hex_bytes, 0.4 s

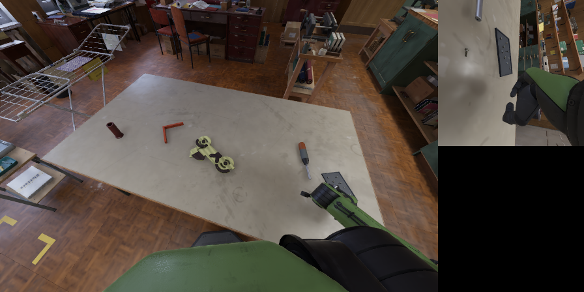R 509 649 124, 40 76 -52, 79 0 61, 8, tips 17 28 106, 19 58 107, 6 43 73, -10 40 64. Base. Head -5 54. Camera 1458, 0 81 59, 100 0 0

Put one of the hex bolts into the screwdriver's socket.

9457DC747834A99A54F737FF8187F48008008008018017DC8008017DD800800800800800
